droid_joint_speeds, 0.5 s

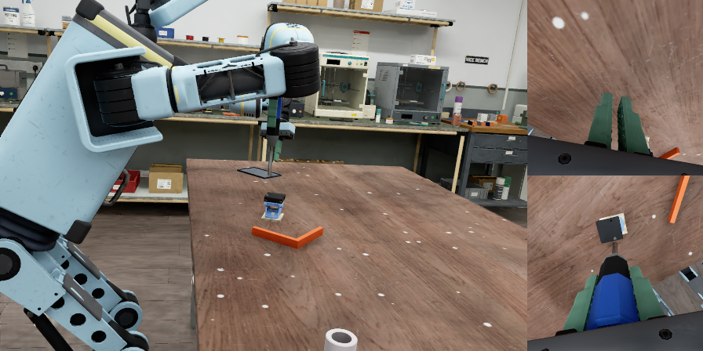R joints 132 15 -81 94 -77 101 -68, 471 -20 267, 0 0 -100, -51 -86 0, 33. L joints 107 38 -72 59 -80 97 64, 604 289 102, -21 -35 -91, 69 -72 12, 8. Torso joints 366. Base. Camera 6 -1199 422, 35 91 -23, 94 -34 7

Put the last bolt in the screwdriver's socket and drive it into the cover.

[0.00, 0.00, 0.00, 0.00, 0.00, 0.00, 0.00, 0.99, 0.10, 0.02, -0.12, -0.25, -0.22, -0.04, 1.11, 0.90, 0.000, 0.000, 0.000, 0.000]
